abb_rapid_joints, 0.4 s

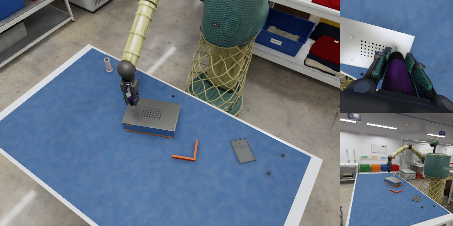R joints 125 -3 10 68 -8 -57 -7, 934 -103 999, 1 0 -100, 34 -94 0, 34. Torso joints 646. Base. Camera 1575 585 2132, -49 -33 -81, -56 83 -1
MoveAbsJ [124.5,-2.6,10.3,67.6,-8.1,-57.1,-7.5], vmax, fine, tool0;
g_MoveTo 34.5;
Set_torso [646.1];
Set_base [0.0,0.0,0.0];

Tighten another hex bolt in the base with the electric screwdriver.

MoveAbsJ [124.2,-2.6,10.3,67.7,-8.1,-56.7,-7.5], vmax, fine, tool0;
g_MoveTo 24.7;
